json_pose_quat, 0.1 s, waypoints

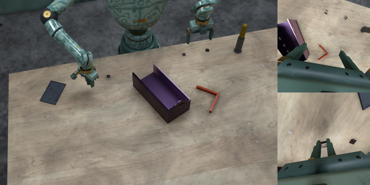R 440 -357 55, 1 0 -100, -76 -65 -1, 19. L 455 242 281, 1 0 -100, 0 100 0, 110. Base. Camera 1671 -285 1621, -58 9 -81, 20 98 -3
{"right": {"position": [0.440, -0.357, 0.055], "rotation": [0.002, -0.907, 0.421, -0.005], "gripper": 0.019}, "left": {"position": [0.455, 0.242, 0.281], "rotation": [0.003, -0.001, 1.000, 0.000], "gripper": 0.110}, "base": [0.000, 0.000, 0.000]}

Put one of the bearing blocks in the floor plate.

{"right": {"position": [0.444, -0.344, 0.061], "rotation": [0.001, -0.935, 0.354, -0.001], "gripper": 0.009}, "left": {"rotation": [0.003, -0.002, 1.000, 0.000]}}
